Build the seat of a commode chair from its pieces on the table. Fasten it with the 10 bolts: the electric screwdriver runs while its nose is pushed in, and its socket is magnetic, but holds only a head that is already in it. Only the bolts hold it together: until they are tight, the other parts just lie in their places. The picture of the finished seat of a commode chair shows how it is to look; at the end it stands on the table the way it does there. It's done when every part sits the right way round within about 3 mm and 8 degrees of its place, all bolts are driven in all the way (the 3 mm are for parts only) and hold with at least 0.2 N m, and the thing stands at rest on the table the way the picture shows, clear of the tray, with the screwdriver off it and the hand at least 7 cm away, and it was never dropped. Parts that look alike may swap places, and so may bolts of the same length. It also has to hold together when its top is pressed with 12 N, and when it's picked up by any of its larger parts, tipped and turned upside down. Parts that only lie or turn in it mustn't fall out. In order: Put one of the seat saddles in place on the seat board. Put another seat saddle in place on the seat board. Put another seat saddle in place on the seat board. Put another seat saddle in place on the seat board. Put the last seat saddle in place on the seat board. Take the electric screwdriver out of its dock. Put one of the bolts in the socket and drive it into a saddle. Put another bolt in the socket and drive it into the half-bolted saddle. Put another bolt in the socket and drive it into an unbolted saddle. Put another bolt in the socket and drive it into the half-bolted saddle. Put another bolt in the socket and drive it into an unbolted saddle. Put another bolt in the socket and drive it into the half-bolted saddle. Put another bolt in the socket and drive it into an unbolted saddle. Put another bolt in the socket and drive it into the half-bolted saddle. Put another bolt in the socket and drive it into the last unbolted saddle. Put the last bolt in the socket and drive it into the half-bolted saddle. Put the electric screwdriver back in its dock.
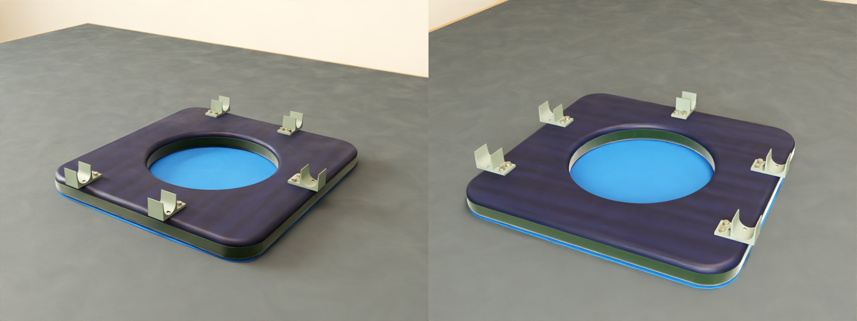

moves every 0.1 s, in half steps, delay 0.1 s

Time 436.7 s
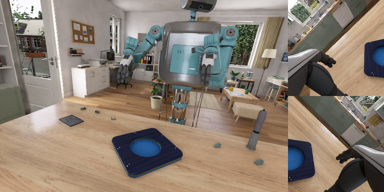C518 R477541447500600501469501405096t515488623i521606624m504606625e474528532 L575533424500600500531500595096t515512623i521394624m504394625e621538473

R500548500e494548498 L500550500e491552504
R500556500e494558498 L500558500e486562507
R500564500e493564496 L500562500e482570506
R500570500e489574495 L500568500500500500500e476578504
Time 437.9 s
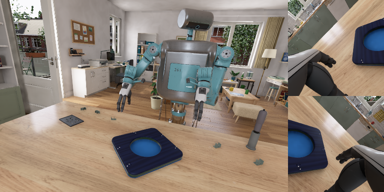C518 R477584446500600503469503405096t515488623i521606624m504606625e477561535 L575579422503600507530493595096t515512623i521394624m504394625e620572483

R501548504e440612469 L500566500499502502500e450638447
R501540504e438606469 L502554501499502502500e448632447
R499530504e440596467 L502540501499500502500e448622447
R499518504e442582470 L502528501e449606449
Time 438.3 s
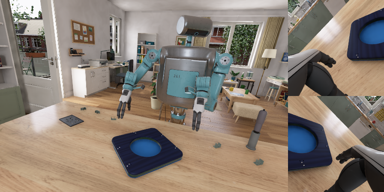C518 R477591446500600503469503405096t515488623i521606624m504606625e475571535 L575588422504600508530491595096t515512623i521394624m504394625e619583482

Re447564473 Le454588455
Re455550475 Le460568462
Re466536480 Le469550469
Re478522488 Le479532480
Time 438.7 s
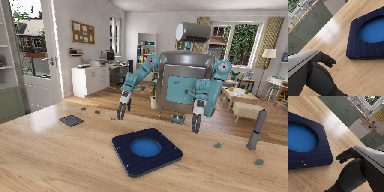C518 R477592447500600501469501405096t515488623i521606624m504606625e470577532 L575590422503600507530492595096t515512623i521394624m504394625e615592477

hold
hold
hold
hold
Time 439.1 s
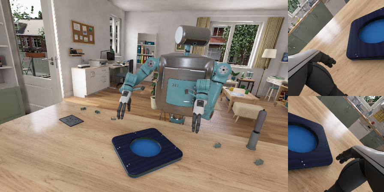C518 R477591447500600501469501405096t515488623i521606624m504606625e468578531 L575589422502600507531493595096t515512623i521394624m504394625e613593476

hold
hold
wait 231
E497500
E481500
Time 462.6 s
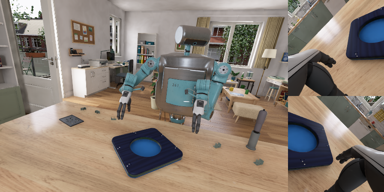C518 R477592447500600501469501405096t515488623i521606624m504606625e468579531 L575590422503600507531492595096t515512623i521394624m504394625e613593476

E453500
E420500
E390500
E367500
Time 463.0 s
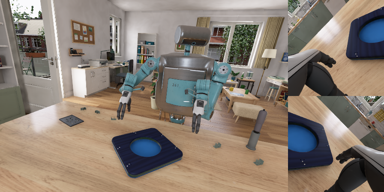C518 R477592447500600501469501405096t515488623i521606624m504606625e468579531 L575590422503600507531492595096t515512623i521394624m504394625e613593476

E353500
E350500
E358500
E376500
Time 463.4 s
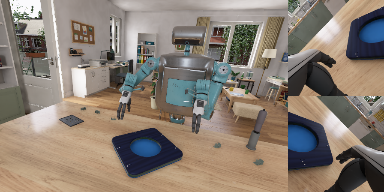C518 R477592447500600501469501405096t515488623i521606624m504606625e468579531 L575590422503600507531492595096t515512623i521394624m504394625e613593476

E404500
E439500
hold
hold
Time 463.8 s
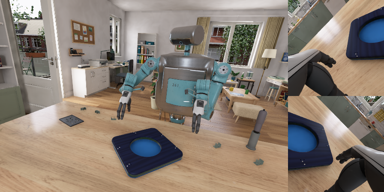C518 R477592447500600501469501405096t515488623i521606624m504606625e468579531 L575590422503600507531492595096t515512623i521394624m504394625e613593476

hold
hold
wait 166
Rm500498500
Ri498500500m500481499
